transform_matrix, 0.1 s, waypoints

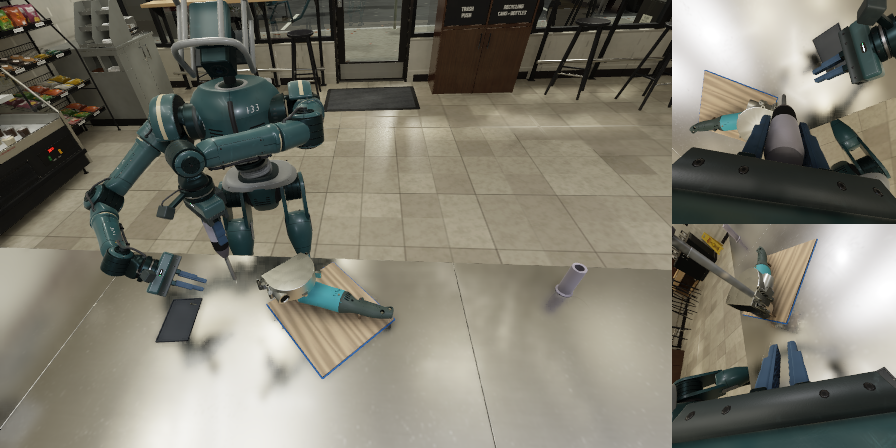R 501 -141 910, 2 79 -61, 82 -37 -44, 12. L 519 -36 1100, 0 0 -100, -78 -63 0, 38. Base. Camera 1115 198 1618, -74 7 -67, 14 99 -6
right matrix: 0.574 0.819 0.025 0.501 0.490 -0.367 0.791 -0.141 0.657 -0.442 -0.612 0.910; gripper: 0.012
left matrix: 0.625 -0.780 0.000 0.519 -0.780 -0.625 -0.002 -0.036 0.002 0.002 -1.000 1.100; gripper: 0.038
base: 0.000 0.000 0.000

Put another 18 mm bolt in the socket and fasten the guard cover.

right matrix: 0.716 0.697 0.025 0.498 0.430 -0.470 0.771 -0.148 0.549 -0.541 -0.637 0.909
left matrix: 0.631 -0.776 -0.003 0.523 -0.776 -0.631 -0.001 -0.014 -0.002 0.003 -1.000 1.103; gripper: 0.000
